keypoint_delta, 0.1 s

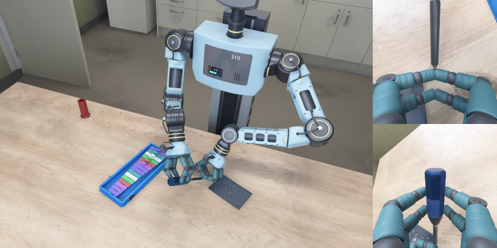R 3 849 650, 11 68 -73, -79 51 36, 22, tips 19 -19 130, 19 20 131, -19 20 131, -19 -19 130. L 101 956 731, -41 85 -34, -65 0 76, 0, tips 19 4 108, 19 -5 108, -19 -5 109, -19 6 109. Base. Camera 987, 2 67 74, 100 -3 0

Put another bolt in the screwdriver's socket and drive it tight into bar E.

R500499500489508506512493496t500524488i500462477m500463478r500537477 L500500499t500496497i500506495m500508494r500492494 B500500500
